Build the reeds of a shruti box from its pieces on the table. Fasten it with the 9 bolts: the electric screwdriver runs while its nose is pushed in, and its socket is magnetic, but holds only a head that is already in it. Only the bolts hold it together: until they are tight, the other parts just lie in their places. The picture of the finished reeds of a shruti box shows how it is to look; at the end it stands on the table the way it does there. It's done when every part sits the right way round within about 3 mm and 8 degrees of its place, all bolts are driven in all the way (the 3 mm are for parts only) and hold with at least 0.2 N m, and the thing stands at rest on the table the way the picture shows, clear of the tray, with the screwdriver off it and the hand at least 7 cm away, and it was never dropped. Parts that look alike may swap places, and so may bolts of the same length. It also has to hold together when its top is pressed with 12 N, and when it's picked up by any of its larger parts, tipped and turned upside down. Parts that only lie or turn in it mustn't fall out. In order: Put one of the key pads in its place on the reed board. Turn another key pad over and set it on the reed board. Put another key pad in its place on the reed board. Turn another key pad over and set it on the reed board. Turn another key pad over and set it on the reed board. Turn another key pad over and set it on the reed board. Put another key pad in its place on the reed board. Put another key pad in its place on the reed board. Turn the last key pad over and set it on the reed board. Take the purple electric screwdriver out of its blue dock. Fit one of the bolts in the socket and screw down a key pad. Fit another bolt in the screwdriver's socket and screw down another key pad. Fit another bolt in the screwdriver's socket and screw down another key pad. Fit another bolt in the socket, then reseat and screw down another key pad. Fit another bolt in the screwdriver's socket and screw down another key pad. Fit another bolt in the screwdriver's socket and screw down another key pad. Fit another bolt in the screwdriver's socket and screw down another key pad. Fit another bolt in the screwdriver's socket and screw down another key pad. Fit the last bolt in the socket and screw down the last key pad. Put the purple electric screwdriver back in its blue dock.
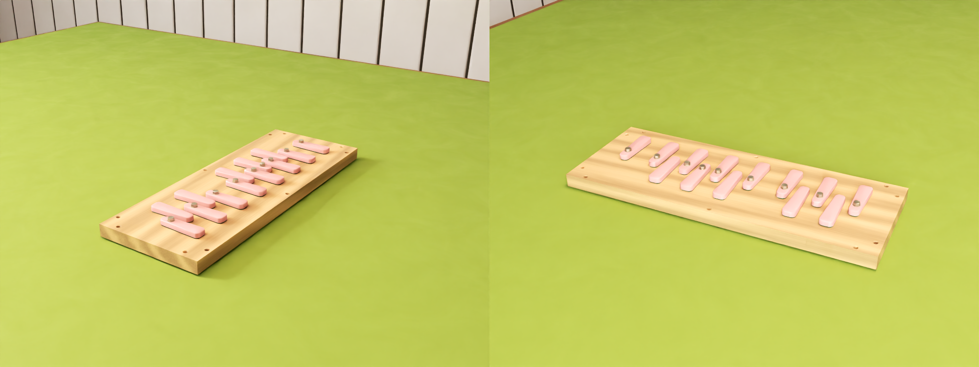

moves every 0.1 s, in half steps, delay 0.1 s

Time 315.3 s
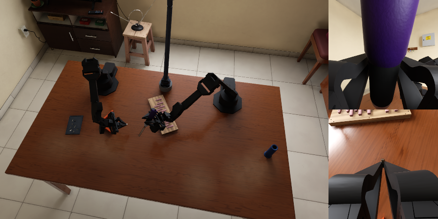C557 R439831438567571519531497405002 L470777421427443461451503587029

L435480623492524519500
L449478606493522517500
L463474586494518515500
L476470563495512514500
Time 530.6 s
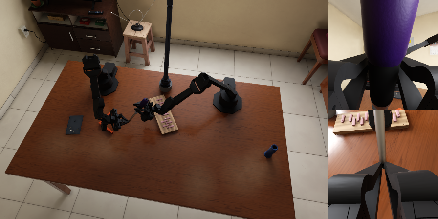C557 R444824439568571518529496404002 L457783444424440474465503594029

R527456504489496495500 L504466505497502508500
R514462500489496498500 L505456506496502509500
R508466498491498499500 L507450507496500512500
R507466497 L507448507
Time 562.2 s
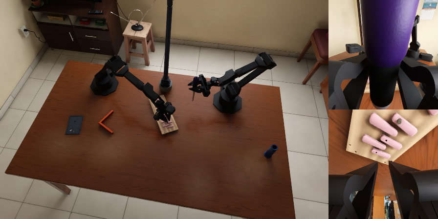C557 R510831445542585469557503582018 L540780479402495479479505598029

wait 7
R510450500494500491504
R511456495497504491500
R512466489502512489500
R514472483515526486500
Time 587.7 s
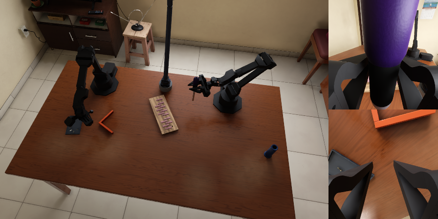C557 R381825434501600496574497433037 L540781479402496479479505598029

R614480418487430491500
R632478418486424488496
R640478424486422488500
R641476432484422489500
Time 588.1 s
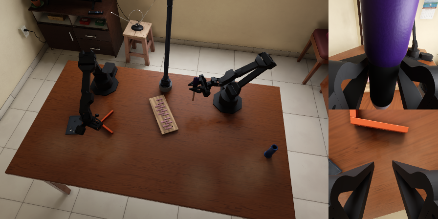C557 R399824423509599493594490468030 L540781479402496479479505598029

R645476442484422489500
R649476449482422488500
R653480457482422488500
R656482467480422486496
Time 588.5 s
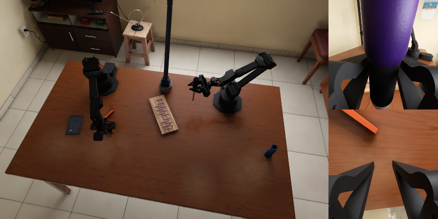C557 R421824416518598493598483512030 L540781479402496479479505598029

R659482473480422486500
R662480483480422486495
R663480493480424486500
R663480503479424485500
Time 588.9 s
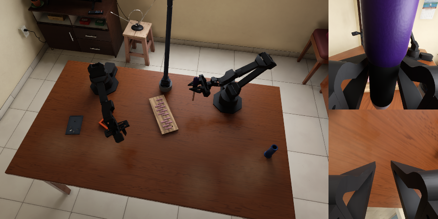C557 R444824413526596494582480554025 L540781479402496479479505598029

R662482515478424482500
R659482522478424482500
R655482529478424482503
R653480539476424481497
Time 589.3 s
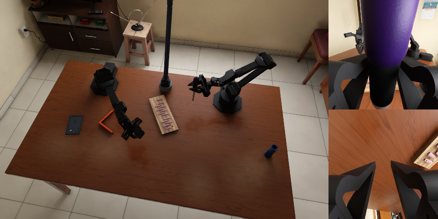C557 R468825416535594499551482584026 L540781479402496479479505598029

R651480548476426481500
R647480558475426480500
R643484567476426479500
R639484574476426479497
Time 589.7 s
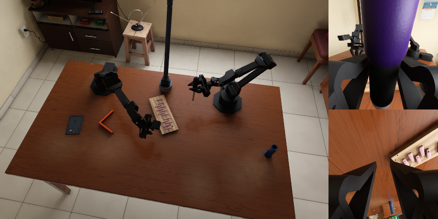C557 R490826424542591505510490599022 L540781479402496479479505598029

R634484577477430477507
R622484574479436478500
R603490566480446479500
R577492550484460484500
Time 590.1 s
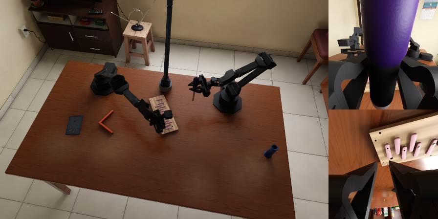C557 R508829436547587513473501596019 L540781479402496479479505598029

R546488529487476487500
hold
R512480501
R506476499
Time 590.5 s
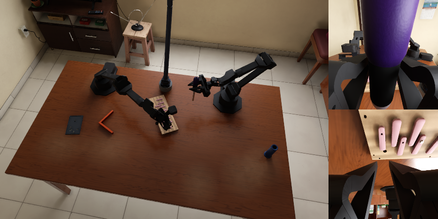C557 R514831440549586514464505593019 L540781479402496479479505598029

hold
hold
hold
hold
hold
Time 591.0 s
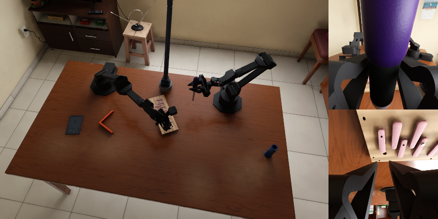C557 R513833440549586515464505593019 L540781479402496479479505598029

hold
hold
hold
hold
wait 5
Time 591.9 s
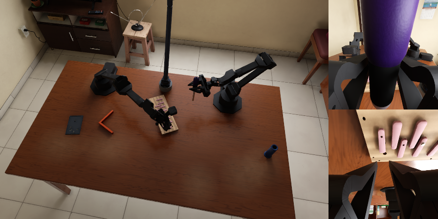C557 R513833440549586515464505593019 L540781479402496479479505598029

hold
hold
hold
hold
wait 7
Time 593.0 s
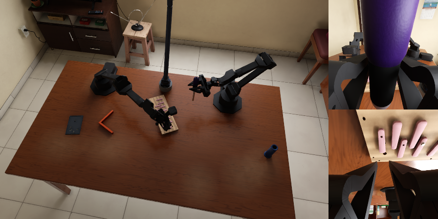C557 R513833440549586515464505593019 L540781479402496479479505598029

hold
hold
hold
hold
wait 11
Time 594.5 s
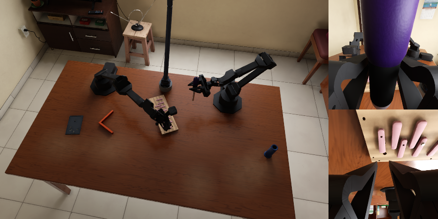C557 R513833440549586515464505593019 L540781479402496479479505598029

hold
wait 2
R505474496
R505494496498500496500
R505510496498502496500
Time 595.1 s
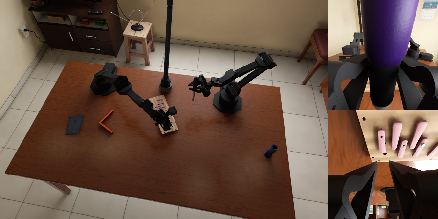C557 R514833440549586515464505593019 L540781479402496479479505598029

R503516495
R503520495498502499500
R503510495
hold
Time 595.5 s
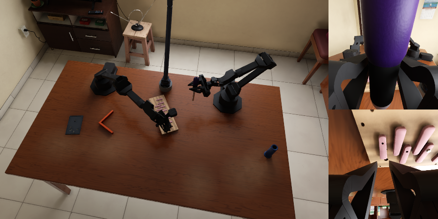C557 R514838440549586514465504593019 L540781479402496479479505598029

R505490496498502496500
hold
hold
hold
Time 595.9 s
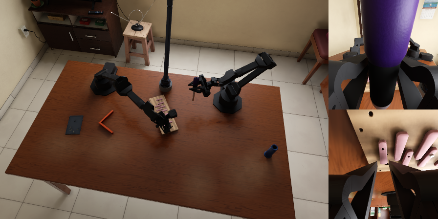C557 R514840440548586514465504594019 L540781479402496479479505598029

hold
hold
hold
hold
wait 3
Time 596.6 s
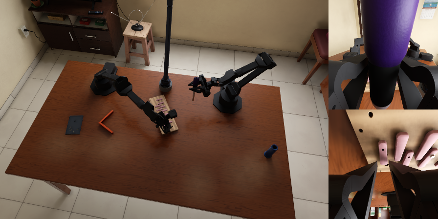C557 R514840440548586514465504594019 L540781479402496479479505598029

hold
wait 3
R504476498
R504478498
R506478499
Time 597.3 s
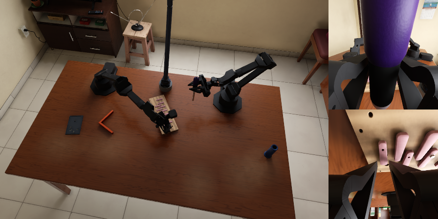C557 R513841440548586514465504594019 L540781479402496479479505598029

R506480499
R506482499
hold
hold
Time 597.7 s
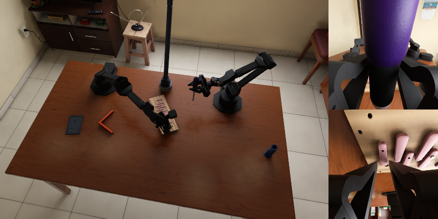C557 R513841440549586515466504594020 L540781479402496479479505598029

hold
hold
hold
hold
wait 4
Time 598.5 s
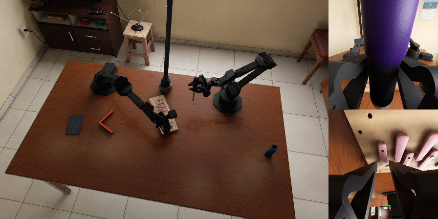C557 R513841440549586515466504594020 L540781479402496479479505598029

hold
hold
R506484502
R506486502
R506490502
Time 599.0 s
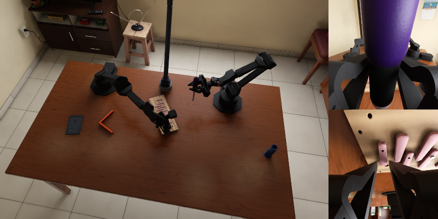C557 R513841440549586514466504594020 L540781479402496479479505598029

R506494502
R508496503
hold
hold
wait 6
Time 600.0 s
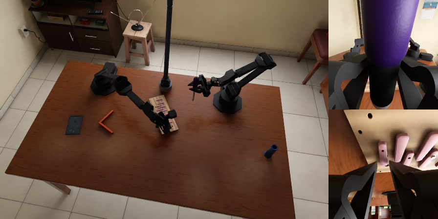C557 R513841440550586514466504594020 L540781479402496479479505598029

hold
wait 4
R508500503
R507502505
R507506505
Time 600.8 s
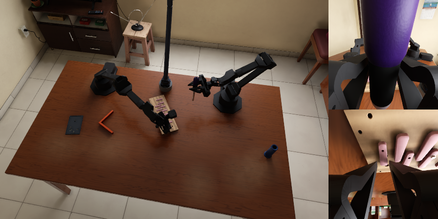C557 R514841440550586514466505594019 L540781479402496479479505598029

hold
R507496507
hold
hold
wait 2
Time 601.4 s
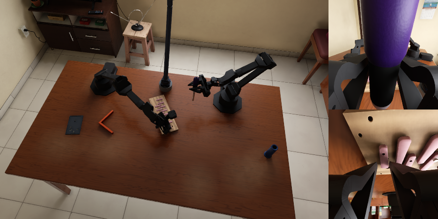C557 R513842440550586513466505594020 L540781479402496479479505598029

hold
hold
hold
hold
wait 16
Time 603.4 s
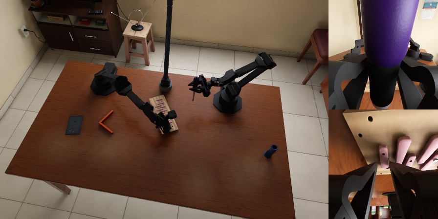C557 R513842440550586513467505594020 L540781479402496479479505598029

hold
hold
hold
hold
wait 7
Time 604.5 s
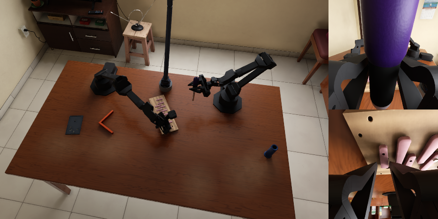C557 R513842440550586513467505594019 L540781479402496479479505598029

hold
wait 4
R507496507497496501480
hold
hold
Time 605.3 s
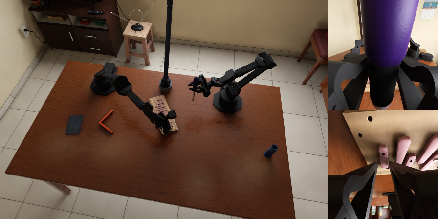C557 R513842440550586514466504594013 L540781479402496479479505598029

hold
hold
hold
hold
hold
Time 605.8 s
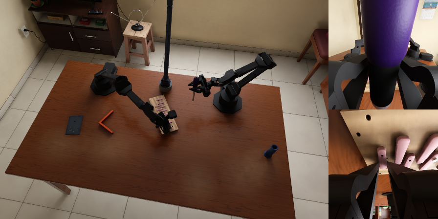C557 R514842440550586514466505594011 L540781479402496479479505598029

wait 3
R509472501495498497500
R512434496493500493500
R519426501
R528434509495502494500
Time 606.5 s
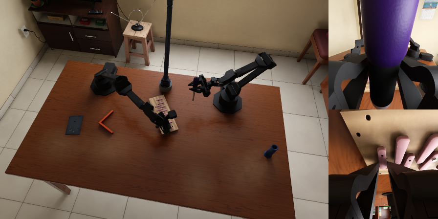C557 R513841440549586514466504594011 L540781479402496479479505598029

R534444514495500494500
R534454518
hold
R518470505
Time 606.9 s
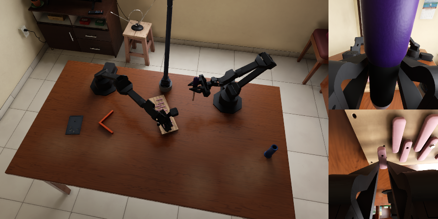C557 R517838442550586513466505594011 L540781479402496479479505598029

hold
hold
hold
hold
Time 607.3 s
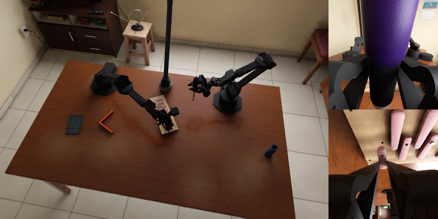C557 R517838442550586513466505594011 L540781479402496479479505598029

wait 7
R509470497
R505466493
R501464491496500492500
R498468489
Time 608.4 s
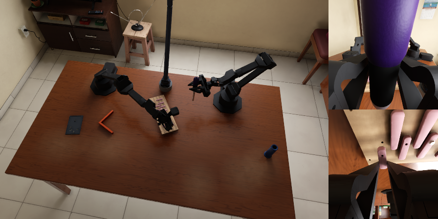C557 R517837443550586514466505594011 L540781479402496479479505598029

R498472489
R496466488
hold
hold
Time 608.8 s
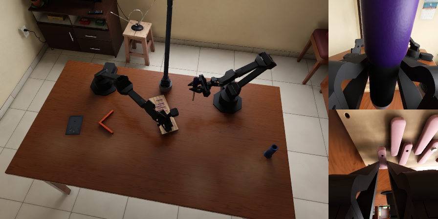C557 R516841442549586514466504594011 L540781479402496479479505598029

R502448489
hold
hold
hold
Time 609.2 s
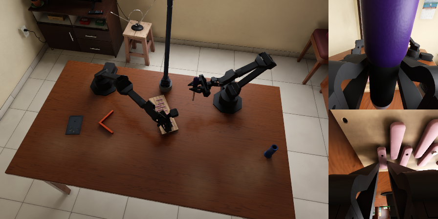C557 R516842443549586515466504594011 L540781479402496479479505598029

hold
hold
hold
hold
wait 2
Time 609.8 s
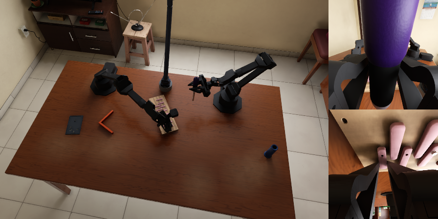C557 R516842443549586515466504594011 L540781479402496479479505598029

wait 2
R505446489
R508448488
R508450488
hold
R507452490
R507454490
R507456490
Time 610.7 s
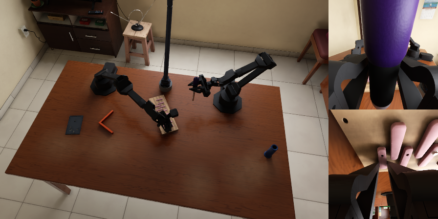C557 R516842442550586514466504594011 L540781479402496479479505598029

hold
hold
hold
hold
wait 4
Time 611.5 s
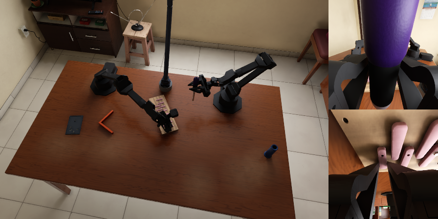C557 R516842442550586514466504594011 L540781479402496479479505598029

hold
hold
hold
R506456492494500491514
R506456492494500491513
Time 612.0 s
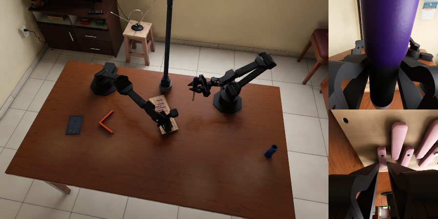C557 R516842442550586514466504594014 L540781479402496479479505598029

hold
hold
hold
hold
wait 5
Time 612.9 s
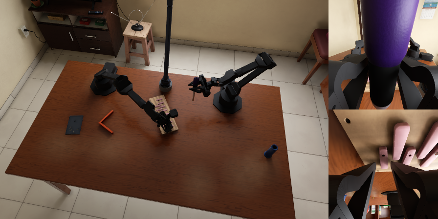C557 R516842442551585514467505594024 L540781479402496479479505598029

hold
hold
hold
hold
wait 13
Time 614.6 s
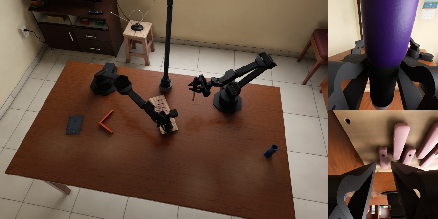C557 R516842442551585514467505594024 L540781479402496479479505598029

hold
hold
hold
hold
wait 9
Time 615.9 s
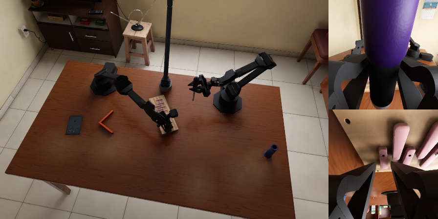C557 R516842442551585514467505594024 L540781479402496479479505598029

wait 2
R506440492 L493476493500498507500
R507418490494502491503 L485474487498496506500
R505398486500512493503 L471468475498494506500
R502388482507530493496 L458458466497492508500
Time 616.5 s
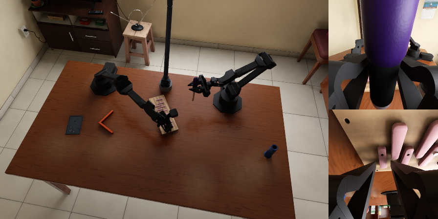C557 R516841442550585515467504594027 L539781478402497478478505597029

R499396480521548495500 L445452457499490509500
R493414478531564497500 L435450453499490509500
R490430476537572499500 L430452447498488511500
R488438475540576501496 L426456442496488509500
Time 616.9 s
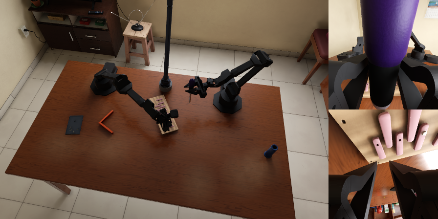C557 R515835442551585514493487599020 L531779472403497474474504596029

R487444477540578501500 L425464436496486509500
R488446479542578502500 L426470432496488509500
R489444480540578501500 L426476427496488509500
R490444479540576501497 L427480426496488509500
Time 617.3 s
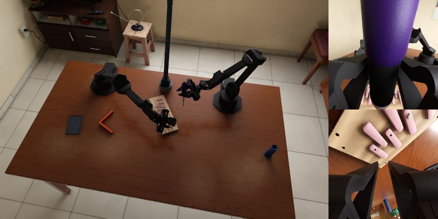C557 R513835439552584514537463585016 L520778463405497468468505595029

R490444479542576499500 L427486426498488511500
R489444478543578501500 L426490427496486509500
R489444478543578501500 L427496426496486509500
R489444478542578502496 L430502422496486509500
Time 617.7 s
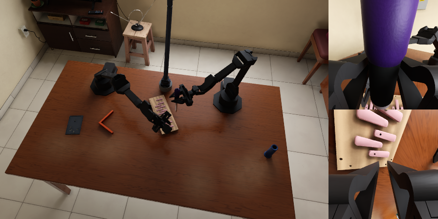C557 R511835438553583514570447548013 L508781452407497462462505592029

R488444479540576501500 L436506420496488509500
R488444479540576501500 L445508421496488509500
R488444479542576499500 L458510430496490509500
R486444478543578501500 L472510442496492509500
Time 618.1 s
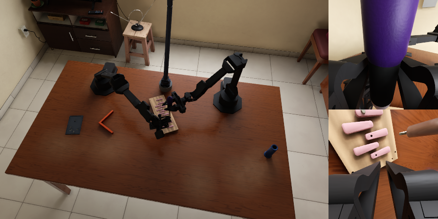C557 R509835436554583513584446499009 L499788441410497457457504590029

R486446478543576501500 L489512459
R488446479543576501503 L505510475497496508500
R486446481543576501503 L510504485
R488446482543576501489 L512498494
